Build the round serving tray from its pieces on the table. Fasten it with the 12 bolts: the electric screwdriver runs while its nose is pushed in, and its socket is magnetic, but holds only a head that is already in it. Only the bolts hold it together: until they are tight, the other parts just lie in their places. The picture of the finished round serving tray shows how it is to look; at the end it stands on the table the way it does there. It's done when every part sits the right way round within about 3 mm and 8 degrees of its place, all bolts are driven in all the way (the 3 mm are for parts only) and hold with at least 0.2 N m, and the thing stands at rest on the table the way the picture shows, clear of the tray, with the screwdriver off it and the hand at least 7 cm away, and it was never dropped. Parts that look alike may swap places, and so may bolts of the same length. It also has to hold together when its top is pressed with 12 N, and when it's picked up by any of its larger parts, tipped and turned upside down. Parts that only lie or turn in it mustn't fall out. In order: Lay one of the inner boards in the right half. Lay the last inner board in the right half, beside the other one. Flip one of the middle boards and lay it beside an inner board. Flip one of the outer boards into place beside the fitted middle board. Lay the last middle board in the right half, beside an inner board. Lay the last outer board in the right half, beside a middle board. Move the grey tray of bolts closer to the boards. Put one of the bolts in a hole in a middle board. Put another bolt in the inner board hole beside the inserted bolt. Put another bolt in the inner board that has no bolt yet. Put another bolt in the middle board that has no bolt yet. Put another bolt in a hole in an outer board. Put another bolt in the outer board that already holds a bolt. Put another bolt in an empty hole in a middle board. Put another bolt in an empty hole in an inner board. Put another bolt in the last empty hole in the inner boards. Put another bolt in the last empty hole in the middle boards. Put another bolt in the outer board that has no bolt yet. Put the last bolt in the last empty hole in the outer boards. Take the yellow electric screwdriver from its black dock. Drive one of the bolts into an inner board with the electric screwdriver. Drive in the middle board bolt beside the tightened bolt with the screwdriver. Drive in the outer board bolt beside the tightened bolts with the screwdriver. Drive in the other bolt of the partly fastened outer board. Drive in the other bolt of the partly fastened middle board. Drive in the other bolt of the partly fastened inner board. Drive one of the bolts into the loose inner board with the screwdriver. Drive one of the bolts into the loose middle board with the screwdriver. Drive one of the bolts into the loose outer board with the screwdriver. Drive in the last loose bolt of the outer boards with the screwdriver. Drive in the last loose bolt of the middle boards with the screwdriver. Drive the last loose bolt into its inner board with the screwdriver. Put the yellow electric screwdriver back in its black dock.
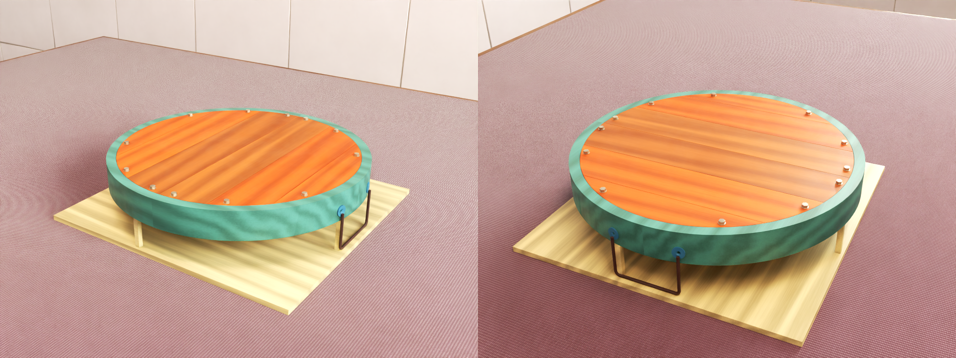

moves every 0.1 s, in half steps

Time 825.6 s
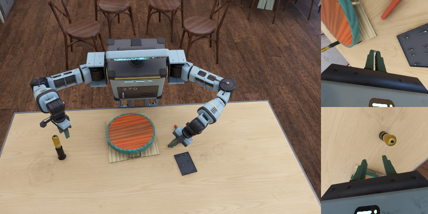C546 R375817501500600501423500564044e333785561 L520849509438578494570552451006e603788570

L436488508528480496500
L433492507527478494500
L433498507529478494500
L431498507527478494500
L430496510527476494500e450476450
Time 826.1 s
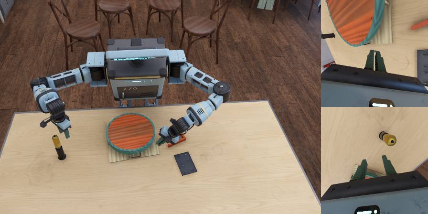C546 R375817501500600501423500564044e333785561 L501847511443582503580557481006e593783556

L428496510527476494500
L426496511527478492500
L426498511526478490500
L426496509526476490500e431478455
Re500502500 L423496507526476490500
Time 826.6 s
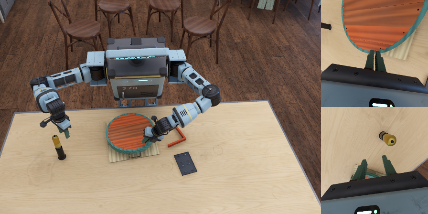C546 R375817501500600501423500564044e333784561 L480846513448585513585550515006e576777543

L424498505524478491500
L427502508524478489500e426488467
L429496506524476489500
L431500507523476487500
L432502511523476487500
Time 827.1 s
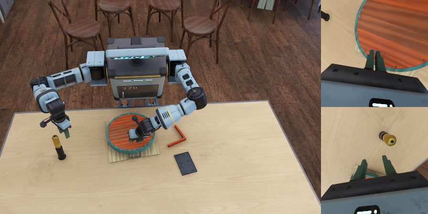C546 R375817501500600501423500564044e333784561 L461846516455586522584533543006e555774534

L434500510521476488500e425492484
Re499504498 L438502509521476488500
L444504508521476486500e429498491
Re499506498 L448504507521478486500
L451500504519480486500e435498498
